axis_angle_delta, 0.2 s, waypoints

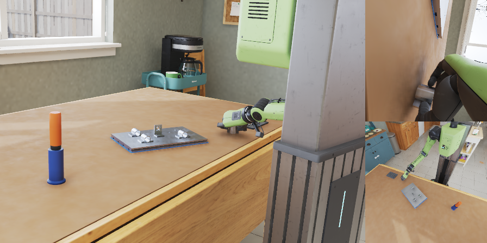R 502 -402 16, 51 -66 -55, 79 62 0, 20, tips 16 22 107, 17 72 107, 6 44 74, -10 40 66. Base. Camera -576 882 466, 71 -66 -25, -67 -74 5

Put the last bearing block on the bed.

position: 0.0 0.0 0.0; rotation: 0.26 0.69 0.67 0.1; gripper: 1.4; thumb: 0.1 0.4 0.0; index: 0.1 -0.4 0.0; middle: 0.0 0.0 0.0; ring: 0.0 0.0 0.0
base: 0.0 0.0 0.0
